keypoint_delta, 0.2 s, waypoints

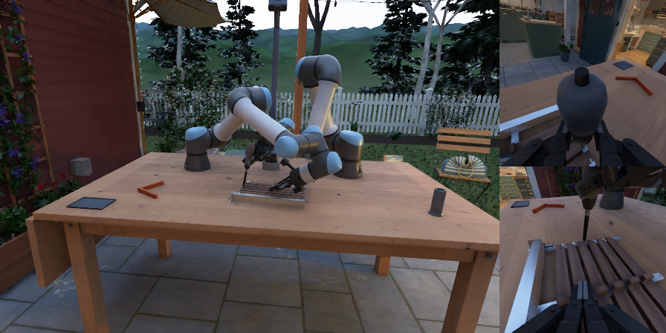R 110 424 1118, -74 53 41, 48 0 88, 0. L 2 322 1197, -66 47 -59, -71 -13 69, 29. Camera 470, 0 28 96, 100 -1 0

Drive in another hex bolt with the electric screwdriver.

R500503500501502501501502501 L495501508524505476483496516
